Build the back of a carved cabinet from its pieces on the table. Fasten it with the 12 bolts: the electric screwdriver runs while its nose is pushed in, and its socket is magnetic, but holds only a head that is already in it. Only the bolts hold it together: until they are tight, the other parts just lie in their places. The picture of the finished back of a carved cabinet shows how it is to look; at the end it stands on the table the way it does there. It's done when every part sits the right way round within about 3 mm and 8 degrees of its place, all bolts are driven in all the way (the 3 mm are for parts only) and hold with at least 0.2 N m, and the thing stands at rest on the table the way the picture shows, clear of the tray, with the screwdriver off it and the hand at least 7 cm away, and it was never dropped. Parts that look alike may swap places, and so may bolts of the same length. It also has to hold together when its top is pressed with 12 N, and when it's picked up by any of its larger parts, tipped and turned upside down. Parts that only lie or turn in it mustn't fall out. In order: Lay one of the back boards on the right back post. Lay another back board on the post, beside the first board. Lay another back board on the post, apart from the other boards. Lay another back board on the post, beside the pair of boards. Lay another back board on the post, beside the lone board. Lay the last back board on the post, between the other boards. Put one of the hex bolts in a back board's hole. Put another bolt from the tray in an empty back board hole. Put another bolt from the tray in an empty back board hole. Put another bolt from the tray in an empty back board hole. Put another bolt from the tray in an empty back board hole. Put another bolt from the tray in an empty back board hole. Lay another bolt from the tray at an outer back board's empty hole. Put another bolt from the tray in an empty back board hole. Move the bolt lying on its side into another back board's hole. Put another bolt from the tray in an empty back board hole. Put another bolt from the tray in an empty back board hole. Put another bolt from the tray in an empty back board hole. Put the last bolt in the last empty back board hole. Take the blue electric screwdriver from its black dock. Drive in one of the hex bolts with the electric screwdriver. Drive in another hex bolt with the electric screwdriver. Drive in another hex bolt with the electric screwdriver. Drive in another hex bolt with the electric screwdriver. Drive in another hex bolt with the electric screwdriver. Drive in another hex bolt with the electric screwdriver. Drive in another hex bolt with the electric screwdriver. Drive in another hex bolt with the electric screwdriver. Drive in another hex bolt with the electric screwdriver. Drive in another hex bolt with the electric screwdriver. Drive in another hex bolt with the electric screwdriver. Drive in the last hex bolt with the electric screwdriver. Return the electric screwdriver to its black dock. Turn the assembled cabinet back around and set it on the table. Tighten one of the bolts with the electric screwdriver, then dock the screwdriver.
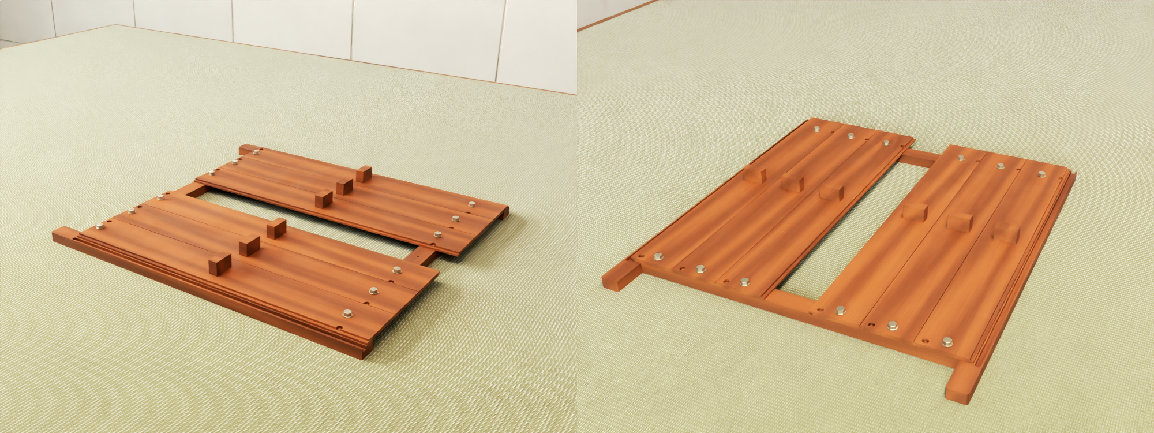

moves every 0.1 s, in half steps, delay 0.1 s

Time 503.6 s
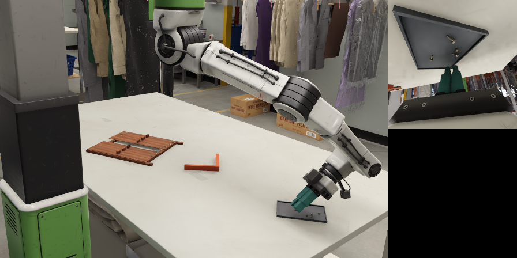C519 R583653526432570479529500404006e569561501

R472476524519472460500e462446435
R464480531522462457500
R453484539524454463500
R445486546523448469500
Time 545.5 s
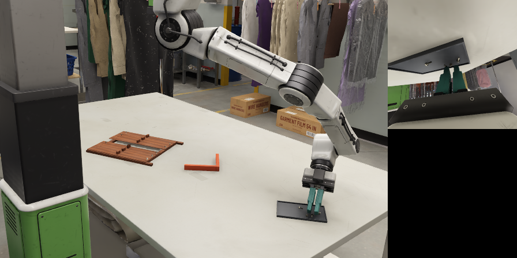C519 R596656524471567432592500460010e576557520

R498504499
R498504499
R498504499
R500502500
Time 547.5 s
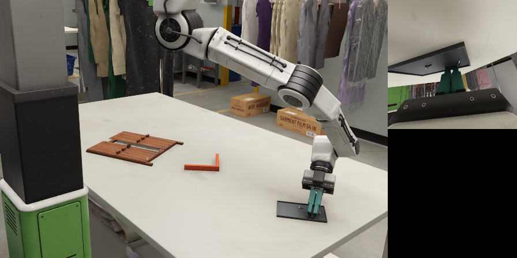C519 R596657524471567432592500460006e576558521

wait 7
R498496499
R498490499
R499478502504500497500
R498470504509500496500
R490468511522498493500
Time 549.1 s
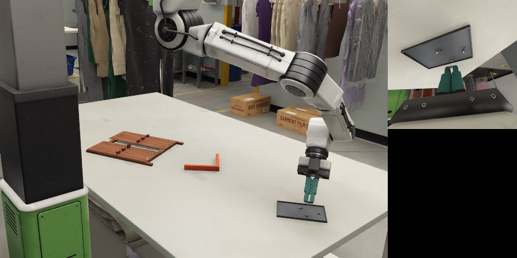C519 R592648531483586452594500467006e569545499

R443482579544478489500
R440488586538476493500
R438492589532474494500e483514485
R435494590529474497500
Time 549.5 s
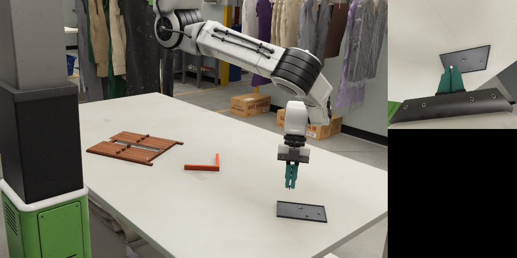C519 R581644546495597476598500481006e564544492

R432494591523474499500
R434494588521472499500
R435496586520472501500e513530527
R435500586517474502500
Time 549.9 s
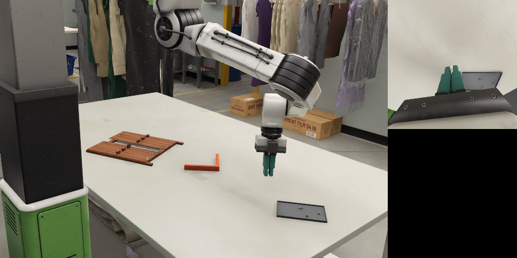C519 R567643565500600494600500501006e565548494

R436502588515474501500
R435500590514472503500e521538558
R437502591513472505500
R438502589512474504500
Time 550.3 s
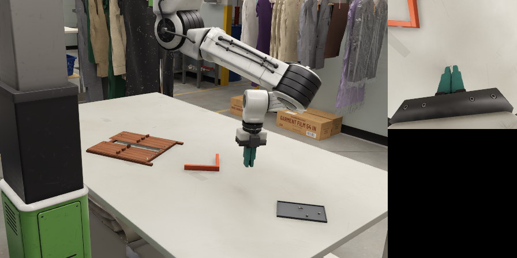C519 R551643587497600507597501524006e570558508

R440502586510474503500
R440500586510474503500e515538584
R439498588510474503500
R437496587507474504500
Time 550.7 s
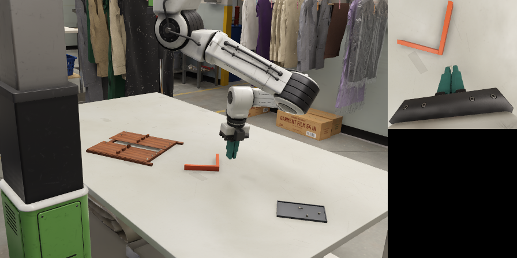C519 R540644604494599513591501541006e574564522

R437498587507474504500e503530598
R437502587507474504500
R437504587505474503500
R438504585505474503500e484524600
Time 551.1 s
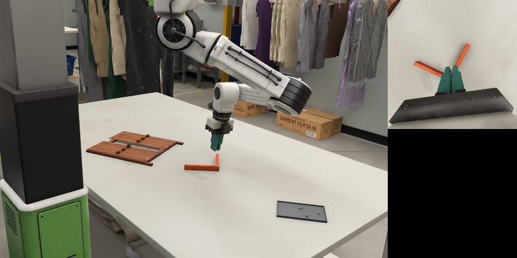C519 R524644625488598516580500560006e574571549

R439504583504474505500
R440504581504474505500
R439506583504474502500
R438506585504476502500
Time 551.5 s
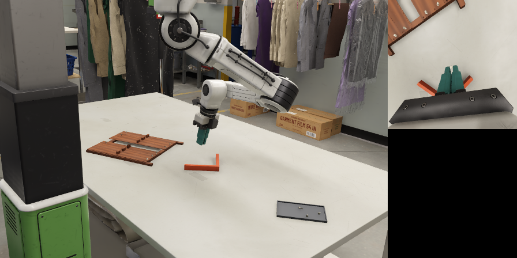C519 R511645643482597515567501575006e569575571

R437510587504476502500e456512594
R441514584504474502500
R445516580503476504500
R453518573503480504500
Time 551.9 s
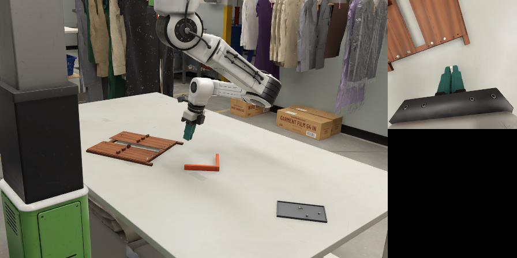C519 R499647659478597513553500585006e561576587

R460520560502482501500
R472516542503488499500
R484510526503494499500
R494506511
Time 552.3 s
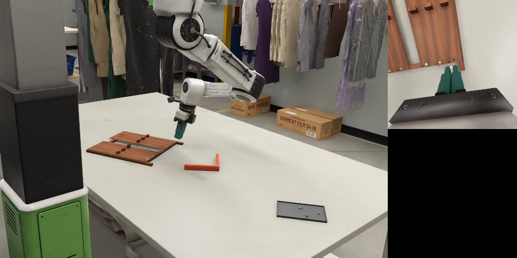C519 R490651673476596511541500591006e551576602

hold
hold
hold
hold
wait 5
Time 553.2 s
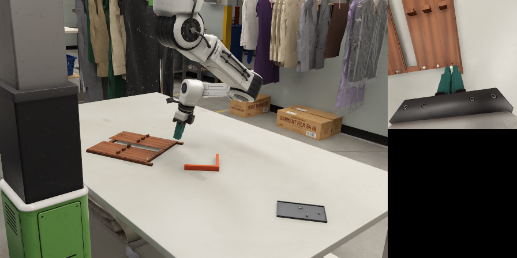C519 R489652674476596511541500591006e551576602

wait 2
R500500500
R497502501
R494506503
R491510504
R494510503
R496508503
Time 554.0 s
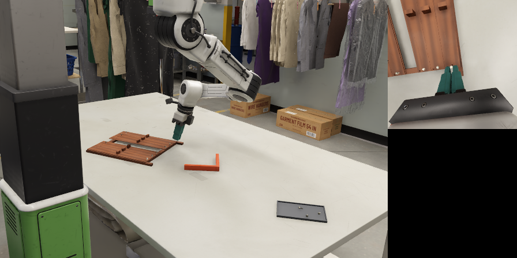C519 R488653674476596511541500591006e549577603

R496506503
hold
R500502500
R501502498
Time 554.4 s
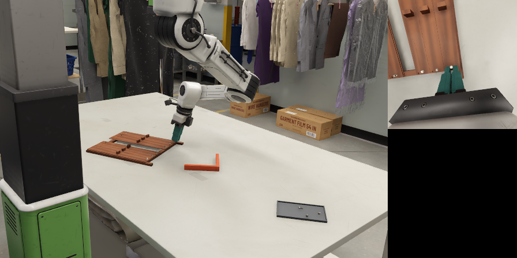C519 R487655675476596511541500591006e548577603

R501502498
R500502500
R500502500
R500502500
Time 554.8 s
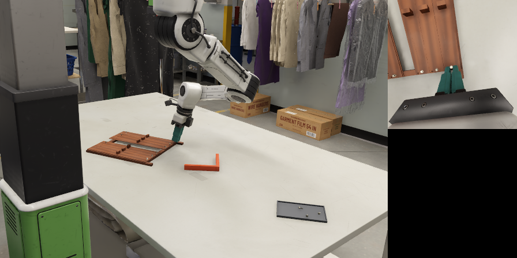C519 R488655675476596511541500591006e548578603

R501502498
hold
R501500498
R502502501
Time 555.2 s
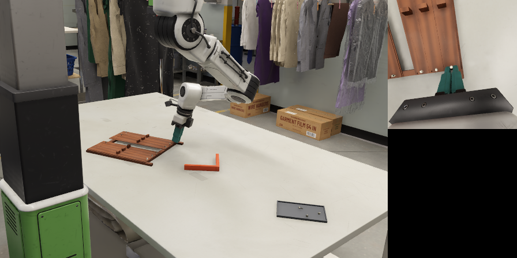C519 R488656675476596511541500591006e548578603

hold
R500502500
hold
hold
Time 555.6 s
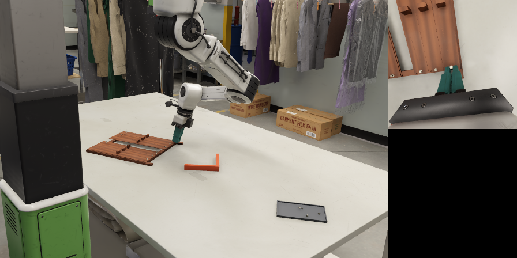C519 R488656675476596511541500591006e548578603

hold
hold
hold
hold
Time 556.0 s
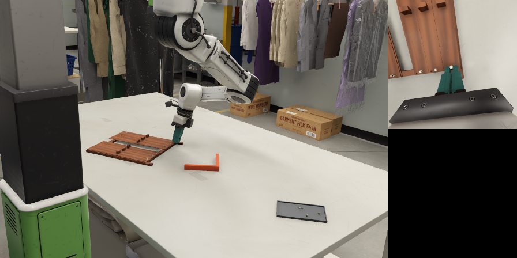C519 R488656675476596511541500591006e548578603

hold
hold
hold
hold
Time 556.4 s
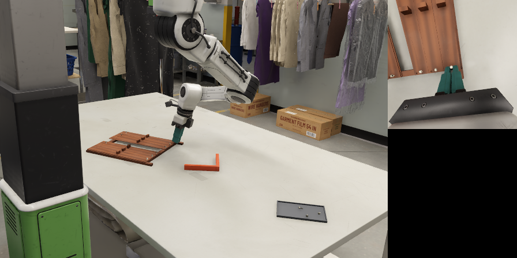C519 R488656675476596511541500591006e548578603

hold
hold
hold
hold
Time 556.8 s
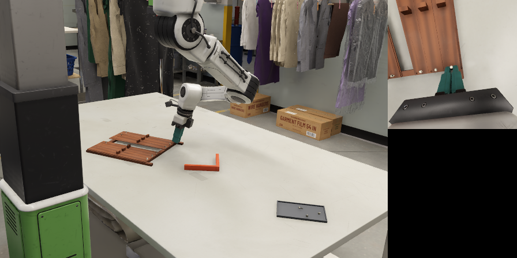C519 R488656675476596511541500591006e548578603

hold
hold
hold
hold
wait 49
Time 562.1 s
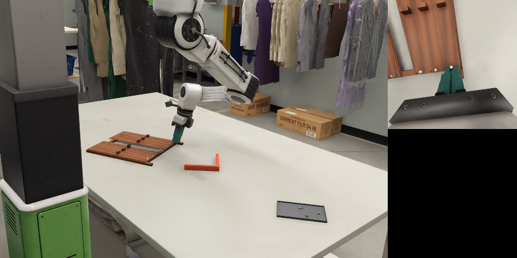C519 R488656675476596511541500591006e548578603

hold
hold
hold
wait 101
R500500500500498500514
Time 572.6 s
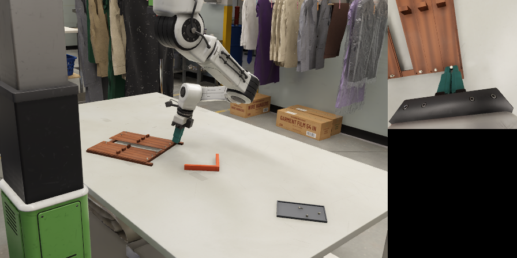C519 R488656675476596511541500591006e548578603

R500500500500498500504
hold
hold
hold
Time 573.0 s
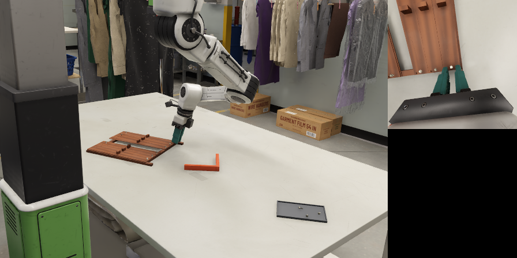C519 R488657675476596511540500592017e548578603

hold
hold
R498494499
R498488499
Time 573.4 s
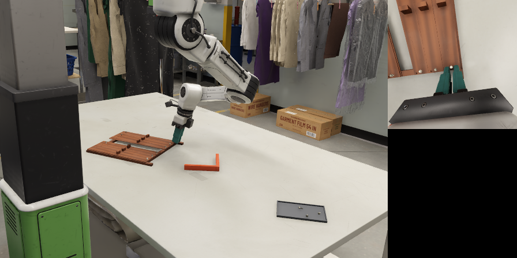C519 R488656675476596511540500592010e548578603

R502480496500504500500
R508472493498510499500
R519468481498520499500
R529468466499534497500e535500459
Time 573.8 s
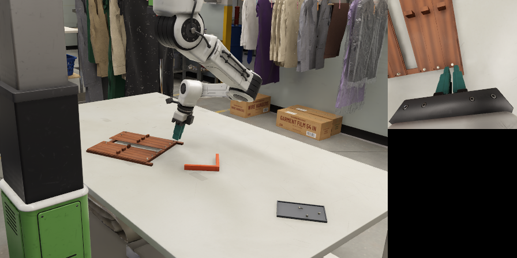C519 R490651673477597512547500588010e552576601

R539474451497548496500
R548482442495560497500
R555488438495564497500
R556492436495564497500
